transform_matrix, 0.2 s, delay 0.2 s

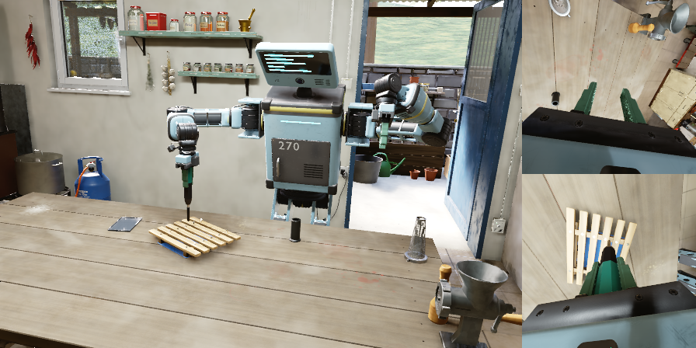R 421 -403 219, 0 0 -100, -100 7 0, 29. L 457 330 441, 42 0 -91, 91 0 42, 44. Base. Camera 1877 245 691, -94 -22 -26, -24 97 3
right matrix: -0.065 -0.998 0.003 0.421 -0.998 0.065 0.000 -0.403 0.000 -0.003 -1.000 0.219; gripper: 0.029
left matrix: 0.002 0.907 0.421 0.457 1.000 -0.002 -0.001 0.330 0.000 0.421 -0.907 0.441; gripper: 0.044
base: 0.000 0.000 0.000

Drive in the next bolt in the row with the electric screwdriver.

right matrix: -0.066 -0.998 0.002 0.399 -0.998 0.066 0.000 -0.391 0.000 -0.002 -1.000 0.218; gripper: 0.000
